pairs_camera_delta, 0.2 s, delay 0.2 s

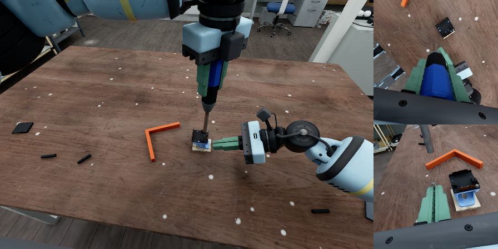R 90 60 493, -93 14 35, 14 -74 66, 2. L 50 -81 356, -1 67 74, 82 -43 39, 33. Base. Head 8 48. Camera 1257, 0 -67 -74

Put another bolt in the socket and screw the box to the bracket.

R: position x=-25 y=-9 z=+2 rotation rx=+0.8 ry=-3.6 rz=+2.6 grip=-1 | L: position x=-2 y=+6 z=+8 rotation rx=+0.0 ry=-0.9 rz=-1.0 grip=-33 | base forward=+0 left=+0 turn_left=+0.0
